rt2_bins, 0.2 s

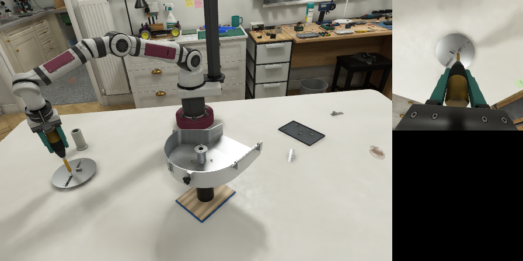R 311 -449 137, -18 -11 -98, 50 -87 0, 36. Camera 993 50 613, -83 -4 -56, 1 100 -9

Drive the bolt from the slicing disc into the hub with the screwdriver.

0 126 127 132 128 128 128 172
